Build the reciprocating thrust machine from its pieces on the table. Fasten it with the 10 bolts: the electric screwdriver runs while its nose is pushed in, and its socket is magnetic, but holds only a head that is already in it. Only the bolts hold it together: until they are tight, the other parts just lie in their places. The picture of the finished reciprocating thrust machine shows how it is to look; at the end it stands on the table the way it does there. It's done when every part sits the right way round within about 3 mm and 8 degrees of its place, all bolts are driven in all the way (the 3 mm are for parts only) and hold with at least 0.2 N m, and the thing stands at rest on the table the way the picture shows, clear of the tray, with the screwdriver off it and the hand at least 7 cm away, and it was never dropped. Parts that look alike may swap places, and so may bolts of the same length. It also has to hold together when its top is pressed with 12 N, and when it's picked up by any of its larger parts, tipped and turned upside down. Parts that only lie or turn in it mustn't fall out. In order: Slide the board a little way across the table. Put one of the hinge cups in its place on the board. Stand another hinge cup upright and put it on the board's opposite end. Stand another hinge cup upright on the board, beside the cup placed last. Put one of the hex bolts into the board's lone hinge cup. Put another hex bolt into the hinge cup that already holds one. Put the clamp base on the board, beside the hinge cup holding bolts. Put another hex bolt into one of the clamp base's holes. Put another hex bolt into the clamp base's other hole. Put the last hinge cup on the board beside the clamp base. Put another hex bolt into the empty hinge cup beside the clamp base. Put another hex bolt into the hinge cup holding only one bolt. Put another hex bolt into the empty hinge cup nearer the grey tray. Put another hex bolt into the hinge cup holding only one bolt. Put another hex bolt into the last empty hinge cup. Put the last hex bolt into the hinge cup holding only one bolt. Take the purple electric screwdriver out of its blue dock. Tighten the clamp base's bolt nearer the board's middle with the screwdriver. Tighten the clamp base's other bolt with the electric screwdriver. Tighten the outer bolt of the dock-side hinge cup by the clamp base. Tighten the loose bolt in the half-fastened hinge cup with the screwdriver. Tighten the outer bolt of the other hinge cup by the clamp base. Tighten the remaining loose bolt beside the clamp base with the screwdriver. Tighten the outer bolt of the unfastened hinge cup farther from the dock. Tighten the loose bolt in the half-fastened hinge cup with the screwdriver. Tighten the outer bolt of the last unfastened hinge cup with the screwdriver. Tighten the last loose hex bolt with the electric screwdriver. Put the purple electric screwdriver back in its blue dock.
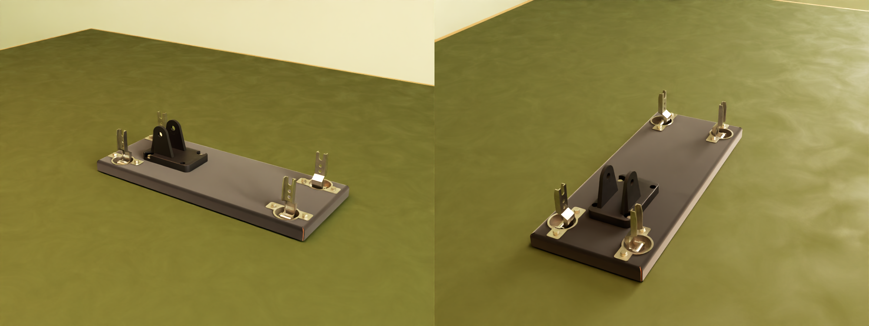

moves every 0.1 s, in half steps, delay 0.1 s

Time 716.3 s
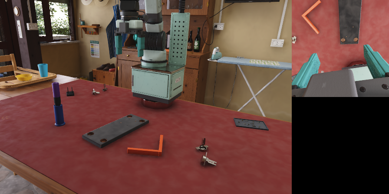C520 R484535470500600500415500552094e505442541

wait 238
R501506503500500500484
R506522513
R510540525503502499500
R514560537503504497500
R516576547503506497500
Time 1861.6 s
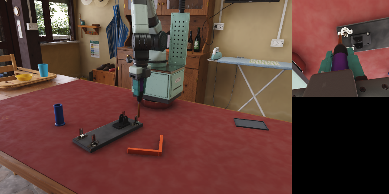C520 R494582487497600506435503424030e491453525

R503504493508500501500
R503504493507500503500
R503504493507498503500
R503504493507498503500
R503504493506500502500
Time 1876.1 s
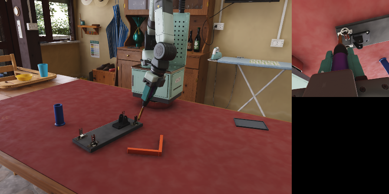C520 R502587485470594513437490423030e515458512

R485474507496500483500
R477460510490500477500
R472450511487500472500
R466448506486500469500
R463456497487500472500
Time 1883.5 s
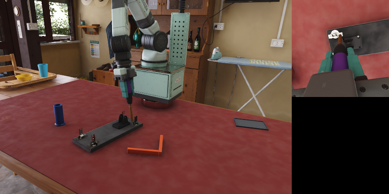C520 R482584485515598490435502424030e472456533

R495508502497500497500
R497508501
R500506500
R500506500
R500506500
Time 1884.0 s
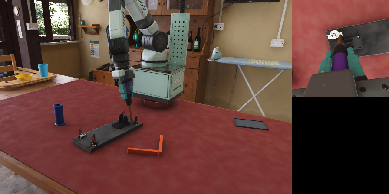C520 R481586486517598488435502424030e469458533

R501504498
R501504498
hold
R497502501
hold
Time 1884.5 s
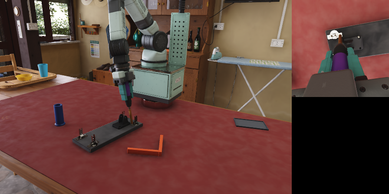C520 R481588486517598488435502424030e469459532

R497502501
R497502501
hold
hold
R500500500
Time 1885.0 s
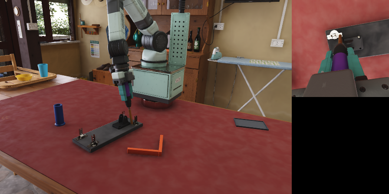C520 R480588486518598488435502424030e468459532

R503500499
hold
R505498498503500503500
R508498495502500505500
R511498494504500506500
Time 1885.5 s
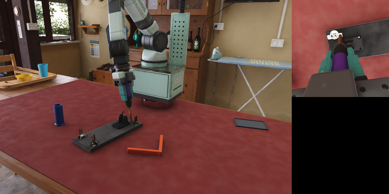C520 R481588486517598488435502424030e469459531

R508498495504500506500
R508498495505500504500
R508498495505500504500
R509498493504500506500
R508500495504500506500
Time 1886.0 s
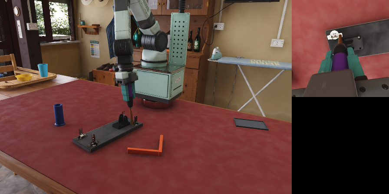C520 R483588484510599493435501424030e479457525

R508498495504500506500
R508498495504500506500
R509498493506500507500
R508500495506500507500
R507500494506500507500
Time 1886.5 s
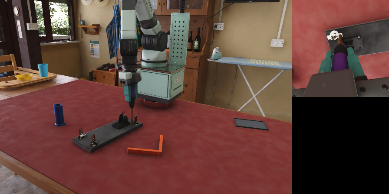C520 R485588483504600498435501424030e485457522

hold
R503500499501500503500
hold
hold
hold
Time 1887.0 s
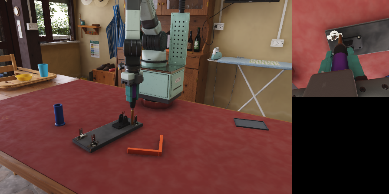C520 R486588482500600500435500424030e489457520

hold
hold
hold
hold
hold
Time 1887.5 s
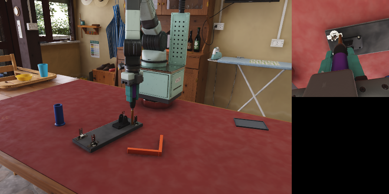C520 R486588482500600500435500424030e489457520

hold
hold
hold
hold
hold
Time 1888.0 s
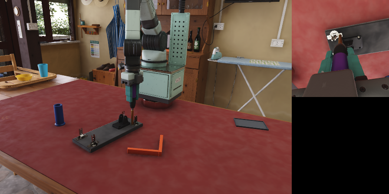C520 R486588482500600500435500424030e489457520

hold
hold
hold
hold
hold
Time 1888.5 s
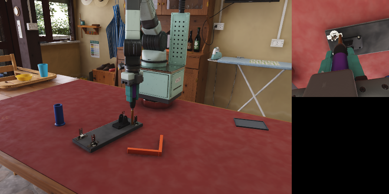C520 R486588482500600500435500424030e489457520

hold
hold
hold
hold
hold
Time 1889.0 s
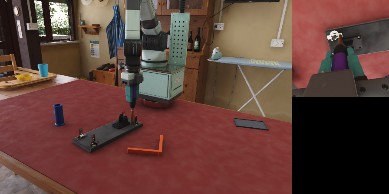C520 R486588482500600500435500424030e489457520

hold
hold
hold
hold
hold
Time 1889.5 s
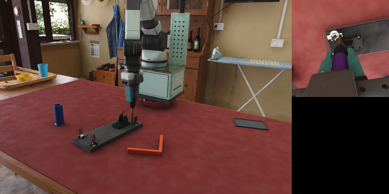C520 R486588482500600500435500424030e489457520

R500504500
hold
R500504500
R500504500
R500506500
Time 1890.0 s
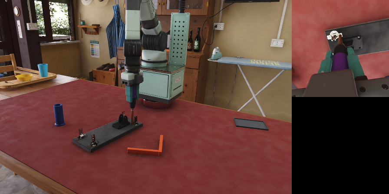C520 R486588482500600500435500424030e489457519

hold
hold
hold
hold
R500506500
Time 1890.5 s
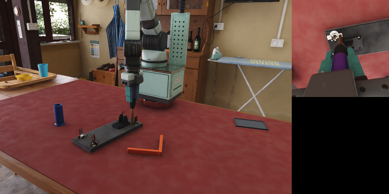C520 R486588482500600500435500424030e489457519

hold
hold
hold
hold
R500506500
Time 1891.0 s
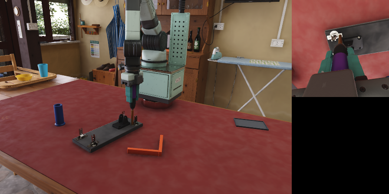C520 R486588482500600500435500424030e489457519

hold
hold
hold
hold
R500506500
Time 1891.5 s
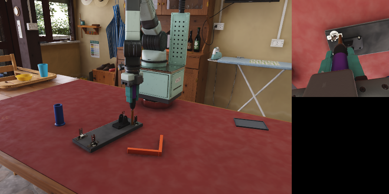C520 R486589482500600500435500424030e489457519

hold
hold
hold
hold
R500506500
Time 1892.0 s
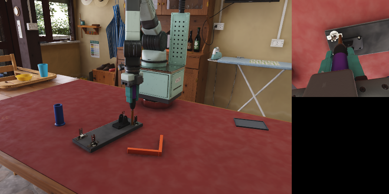C520 R486589482500600500435500424030e488457519

hold
hold
hold
hold
R500506500
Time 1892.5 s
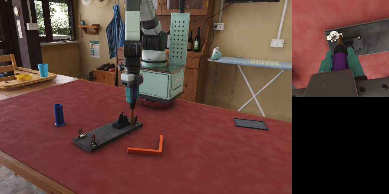C520 R486589482500600500435500424030e488457519

hold
hold
hold
hold
R500506500
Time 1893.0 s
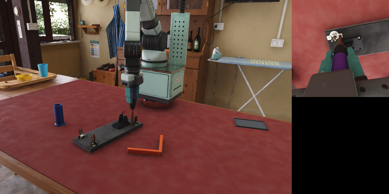C520 R486589482500600500435500424030e488458518

hold
hold
hold
hold
hold
